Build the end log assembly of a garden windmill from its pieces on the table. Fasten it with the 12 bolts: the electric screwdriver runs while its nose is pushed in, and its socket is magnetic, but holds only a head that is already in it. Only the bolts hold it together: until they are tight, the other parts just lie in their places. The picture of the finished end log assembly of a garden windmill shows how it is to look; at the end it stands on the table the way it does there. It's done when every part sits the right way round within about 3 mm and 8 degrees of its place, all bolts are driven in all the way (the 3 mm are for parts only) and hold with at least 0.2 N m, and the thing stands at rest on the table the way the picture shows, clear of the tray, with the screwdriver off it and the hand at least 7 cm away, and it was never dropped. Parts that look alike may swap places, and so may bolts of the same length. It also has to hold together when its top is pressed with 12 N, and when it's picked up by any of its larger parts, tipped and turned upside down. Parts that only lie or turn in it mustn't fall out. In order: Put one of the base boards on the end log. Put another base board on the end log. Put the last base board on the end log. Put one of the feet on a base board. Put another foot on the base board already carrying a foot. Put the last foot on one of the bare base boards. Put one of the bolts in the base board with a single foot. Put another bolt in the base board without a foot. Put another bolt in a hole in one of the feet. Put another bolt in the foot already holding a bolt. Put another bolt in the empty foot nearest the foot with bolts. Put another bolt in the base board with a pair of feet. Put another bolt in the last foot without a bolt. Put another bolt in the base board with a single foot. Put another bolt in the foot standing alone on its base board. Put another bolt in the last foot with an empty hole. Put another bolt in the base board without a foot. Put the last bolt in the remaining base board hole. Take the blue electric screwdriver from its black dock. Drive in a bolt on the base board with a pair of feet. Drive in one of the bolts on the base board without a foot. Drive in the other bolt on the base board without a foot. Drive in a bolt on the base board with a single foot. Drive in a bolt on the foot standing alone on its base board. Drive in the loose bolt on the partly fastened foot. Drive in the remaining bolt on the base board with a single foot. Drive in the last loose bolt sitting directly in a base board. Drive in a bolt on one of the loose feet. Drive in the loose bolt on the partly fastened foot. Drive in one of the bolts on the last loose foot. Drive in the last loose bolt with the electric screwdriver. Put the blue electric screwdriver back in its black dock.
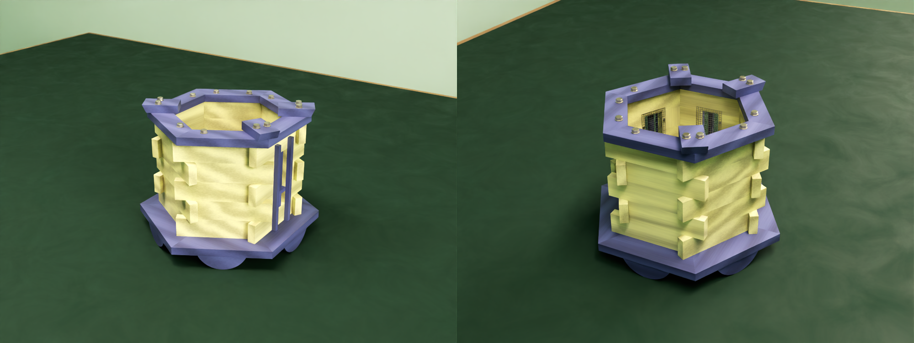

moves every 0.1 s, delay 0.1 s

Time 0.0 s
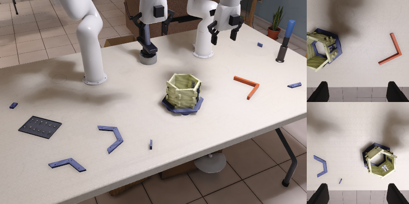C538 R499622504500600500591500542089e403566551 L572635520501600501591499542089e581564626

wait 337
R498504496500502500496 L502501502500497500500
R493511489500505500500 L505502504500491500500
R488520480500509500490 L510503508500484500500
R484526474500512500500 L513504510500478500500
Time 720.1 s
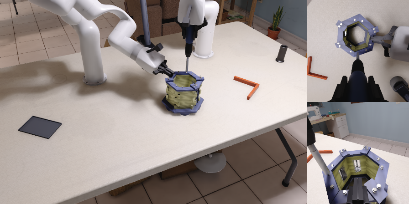C538 R518668508584535458452511413000e396574527 L536626516500600501405499531034e568564618

hold
hold
hold
hold
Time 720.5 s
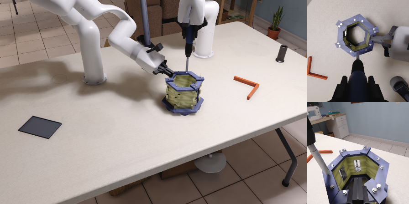C538 R518668508584535458452511413000e396574527 L536626516500600501405499531034e568564618

hold
hold
hold
hold
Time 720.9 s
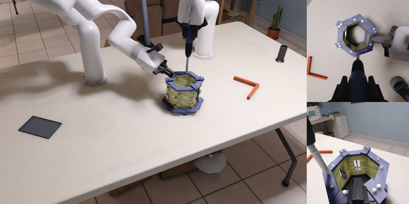C538 R518668508584535458452511413000e396574527 L536626516500600501405499531034e568564618

hold
hold
hold
hold
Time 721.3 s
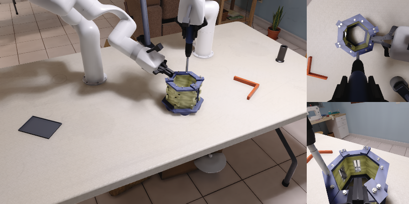C538 R518668508584535458452511413000e396574527 L536626516500600501405499531034e568564618

L500499499
hold
L501500498
hold
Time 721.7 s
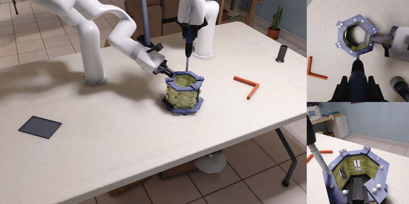C538 R518668508584535458452511413000e396574527 L536626516500600501405500531034e568564618

L501500499
hold
L500500500
L499500501
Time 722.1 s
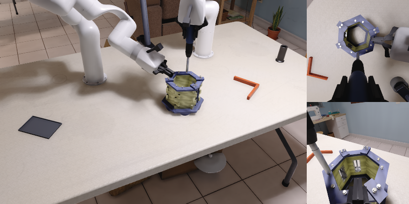C538 R518668508584535458452511413000e396574527 L536626516500600501405500531034e568564618

hold
L499500501
hold
hold
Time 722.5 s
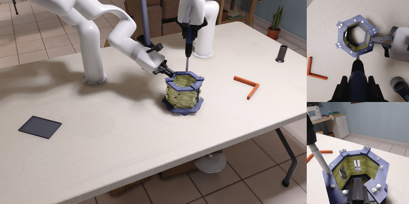C538 R518668508584535458452511413000e396574527 L536626516500600501405500531034e568564618

hold
hold
hold
hold
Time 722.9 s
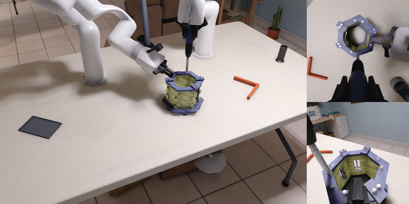C538 R518668508584535458452511413000e396574527 L536626516500600501405500531034e568564618

hold
hold
hold
hold
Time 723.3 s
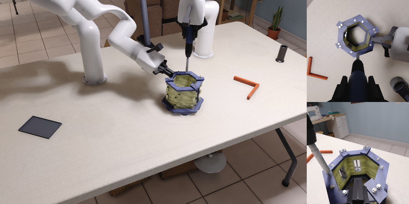C538 R518668508584535458452511413000e396574527 L536626516500600501405500531034e568564618

hold
hold
hold
hold
hold
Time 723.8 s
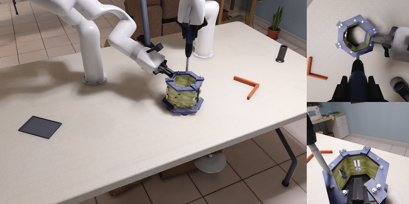C538 R518668508584535458452511413000e396574527 L536626516500600501405500531034e568564618

hold
hold
hold
hold
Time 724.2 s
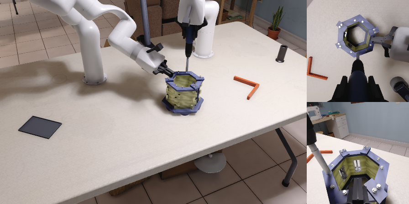C538 R518668508584535458452511413000e396574527 L536626516500600501405500531034e568564618

hold
hold
hold
hold
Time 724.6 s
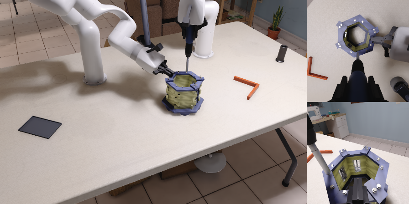C538 R518668508584535458452511413000e396574527 L536626516500600501405500531034e568564618

hold
hold
hold
hold
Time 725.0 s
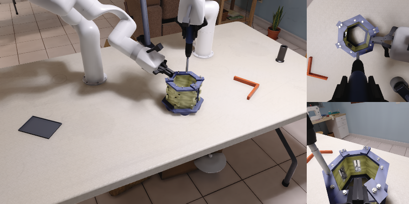C538 R518668508584535458452511413000e396574527 L536626516500600501405500531034e568564618

hold
hold
hold
hold
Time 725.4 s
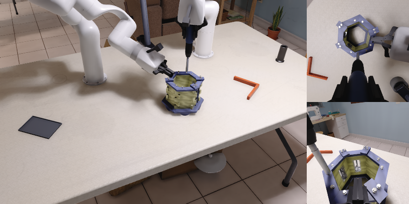C538 R518668508584535458452511413000e396574527 L536626516500600501405500531034e568564618

hold
hold
hold
hold
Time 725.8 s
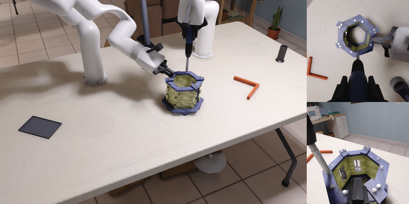C538 R518668508584535458452511413000e396574527 L536626516500600501405500531034e568564618

L499500501
hold
L499500502
L499500501
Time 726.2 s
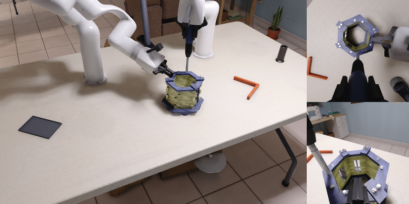C538 R518668508584535458452511413000e396574527 L536626516500600501405500531034e568564618

hold
hold
L501500499
L501500498
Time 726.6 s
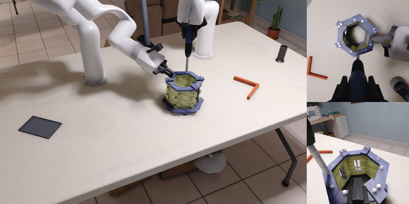C538 R518668508584535458452511413000e396574527 L535626516500600501405500531034e568564618

hold
hold
hold
hold
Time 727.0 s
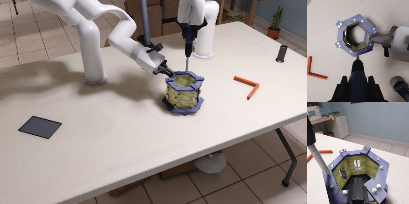C538 R518668508584535458452511413000e396574527 L536626516500600501405499531034e568564617

hold
hold
hold
hold
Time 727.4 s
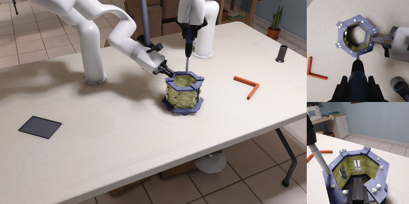C538 R518668508584535458452511413000e396574527 L536626516500600501405500531034e568564618

hold
hold
hold
hold
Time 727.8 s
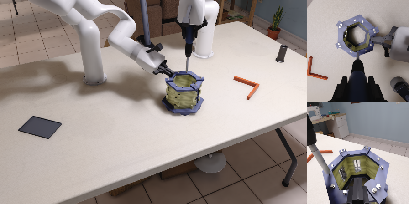C538 R518668508584535458452511413000e396574527 L536626516500600501405500531034e568564618

hold
hold
hold
hold
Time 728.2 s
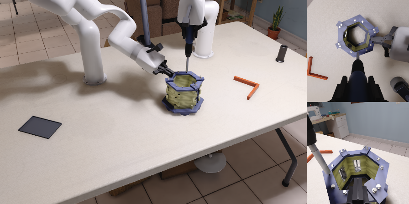C538 R518668508584535458452511413000e396574527 L536626516500600501405500531034e568564618

hold
hold
hold
hold
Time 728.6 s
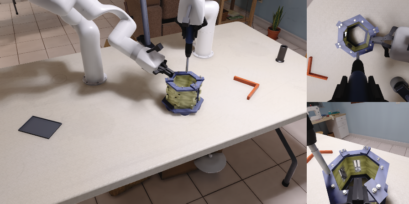C538 R518668508584535458452511413000e396574527 L536626516500600501405500531034e568564618

hold
hold
hold
hold
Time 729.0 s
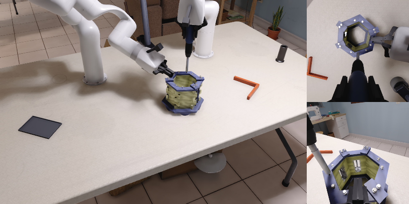C538 R518668508584535458452511413000e396574527 L536626516500600501405500531034e568564618

hold
hold
L500499500
hold
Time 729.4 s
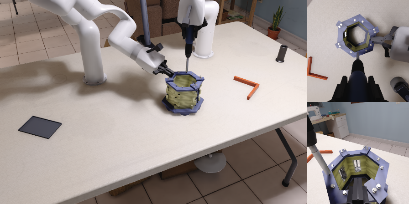C538 R518668508584535458452511413000e396574527 L536627516500600501405500531034e568564618

L500500500
hold
hold
hold
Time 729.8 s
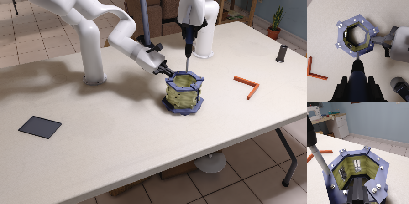C538 R518668508584535458452511413000e396574527 L536627516500600501405500531034e568564618

hold
hold
L500501500
hold
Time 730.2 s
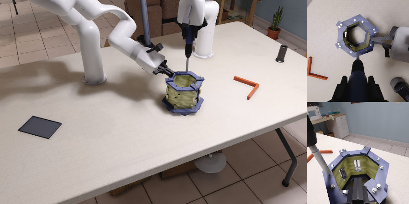C538 R518668508584535458452511413000e396574527 L536627516500600501405500531034e568564618

L500500500
hold
hold
hold
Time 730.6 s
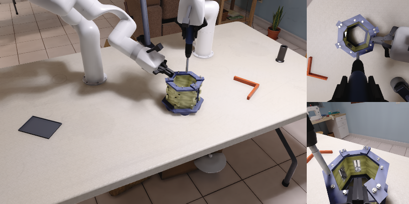C538 R518668508584535458452511413000e396574527 L536627516500600501405500531034e568564618

hold
hold
L500502500
L500504500
